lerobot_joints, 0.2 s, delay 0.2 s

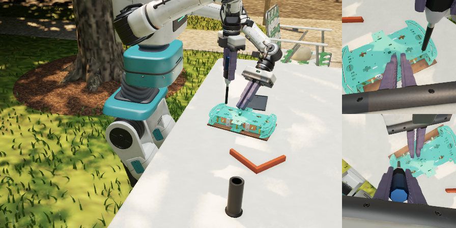R joints 116 3 -110 107 -69 66 58, 332 42 182, 1 1 -100, 60 -80 0, 28. L joints 73 33 -97 84 -55 63 -88, 393 25 64, -38 -59 -71, -84 54 0, 9. Torso joints 357. Base. Camera 451 -1186 658, -25 85 -47, 96 27 -1
{"right_j1.pos": 116.3, "right_j2.pos": 3.3, "right_j3.pos": -109.8, "right_j4.pos": 106.7, "right_j5.pos": -68.9, "right_j6.pos": 65.9, "right_j7.pos": 57.6, "right_grip.pos": 22, "left_j1.pos": 73.2, "left_j2.pos": 33.5, "left_j3.pos": -97.3, "left_j4.pos": 84.3, "left_j5.pos": -55.0, "left_j6.pos": 63.1, "left_j7.pos": -88.4, "left_grip.pos": 7, "t1.pos": 357.2, "forward.pos": 0.0, "left.pos": 0.0, "turn_left.pos": 0.0}

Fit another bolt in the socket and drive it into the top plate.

{"right_j1.pos": 115.9, "right_j2.pos": 2.9, "right_j3.pos": -110.0, "right_j4.pos": 106.0, "right_j5.pos": -68.9, "right_j6.pos": 66.2, "right_j7.pos": 57.2, "right_grip.pos": 14, "left_j1.pos": 72.8, "left_j2.pos": 33.2, "left_j3.pos": -97.4, "left_j4.pos": 83.9, "left_j5.pos": -55.2, "left_j6.pos": 62.9, "left_j7.pos": -88.8, "left_grip.pos": 7, "t1.pos": 357.1, "forward.pos": 0.0, "left.pos": -0.1, "turn_left.pos": 0.0}
